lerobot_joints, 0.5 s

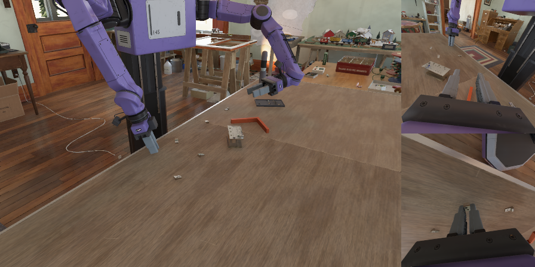R joints 117 41 6 111 -57 -7 -21, 415 -295 40, 15 27 -95, -73 68 8, 12. L joints 86 43 44 67 37 -100 73, 458 197 148, -37 -90 -25, -92 39 -4, 38. Torso joints 815. Base. Camera 1161 -746 524, -66 60 -45, 67 74 0
{"right_j1.pos": 117.5, "right_j2.pos": 41.4, "right_j3.pos": 5.7, "right_j4.pos": 110.8, "right_j5.pos": -56.6, "right_j6.pos": -7.4, "right_j7.pos": -21.3, "right_grip.pos": 13, "left_j1.pos": 85.6, "left_j2.pos": 42.7, "left_j3.pos": 44.2, "left_j4.pos": 66.8, "left_j5.pos": 37.3, "left_j6.pos": -100.3, "left_j7.pos": 73.3, "left_grip.pos": 40, "t1.pos": 814.9, "forward.pos": 0.0, "left.pos": 0.0, "turn_left.pos": 0.0}

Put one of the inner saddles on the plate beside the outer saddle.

{"right_j1.pos": 109.0, "right_j2.pos": 55.0, "right_j3.pos": 24.2, "right_j4.pos": 101.9, "right_j5.pos": -32.2, "right_j6.pos": -37.4, "right_j7.pos": -21.6, "right_grip.pos": 0, "left_j1.pos": 82.5, "left_j2.pos": 47.3, "left_j3.pos": 47.3, "left_j4.pos": 79.6, "left_j5.pos": 43.8, "left_j6.pos": -82.9, "left_j7.pos": 63.9, "left_grip.pos": 40, "t1.pos": 814.9, "forward.pos": 0.0, "left.pos": 0.0, "turn_left.pos": 0.0}
